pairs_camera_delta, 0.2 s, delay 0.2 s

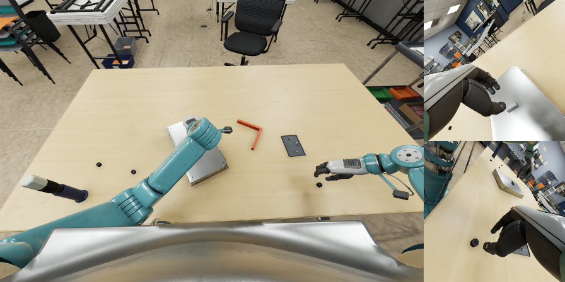R 430 138 572, -2 53 85, -95 -27 14, 15, tips 16 26 124, 15 67 125, 6 44 74. L -74 -28 604, -8 41 91, 52 79 -32, 30, tips 16 -24 124, 24 -69 125, 6 -69 125. Base. Head -1 58. Camera 1368, 0 -53 -85

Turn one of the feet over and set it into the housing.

R: position x=+7 y=+13 z=+7 rotation rx=-0.1 ry=+0.2 rz=+0.0 grip=-1 thumb thumb_x=+0 thumb_y=+0 thumb_z=+0 index index_x=+0 index_y=+0 index_z=+0 middle middle_x=+0 middle_y=+0 middle_z=+0 | L: position x=+0 y=+0 z=+0 rotation rx=+0.0 ry=-0.1 rz=+0.0 grip=+1 thumb thumb_x=+0 thumb_y=+1 thumb_z=+1 index index_x=+0 index_y=+0 index_z=+1 middle middle_x=+0 middle_y=+0 middle_z=+0 | base forward=+0 left=+0 turn_left=+0.0
